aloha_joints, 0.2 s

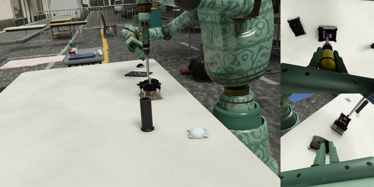R joints 54 45 -43 96 138 -98 103, 472 -148 139, -20 77 -61, 66 57 49, 11. L joints 111 30 -86 101 140 -119 102, 484 107 260, 1 0 -100, 18 98 0, 31. Torso joints 262. Base. Camera 680 1366 428, -11 -95 -31, -99 14 -8
[1.933, 0.520, -1.509, 1.770, 2.443, -2.070, 1.787, 0.28, 0.944, 0.786, -0.755, 1.676, 2.416, -1.712, 1.792, 0.10, 0.262, 0.000, 0.000, 0.000]

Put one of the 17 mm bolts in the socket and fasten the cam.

[1.900, 0.521, -1.511, 1.778, 2.404, -2.051, 1.779, 0.19, 0.927, 0.833, -0.727, 1.734, 2.337, -1.810, 1.670, 0.13, 0.266, 0.000, 0.000, 0.000]
